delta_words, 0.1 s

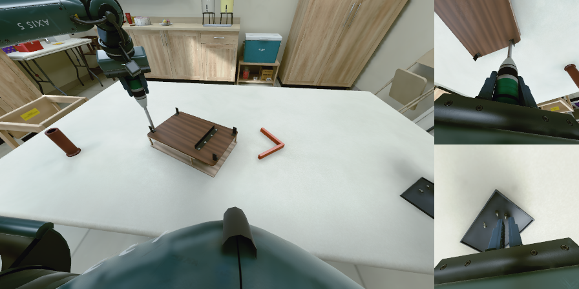R 701 416 212, 0 100 0, 98 0 -22, 9. L -255 206 455, -13 94 31, -91 1 -41, 37. Base. Head 6 45. Camera 440, 0 71 71, 100 0 0

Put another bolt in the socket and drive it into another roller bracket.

R down 7 tipaway 0 open 1 L left 1 down 1 near 1 close 37 B500500500 E501501
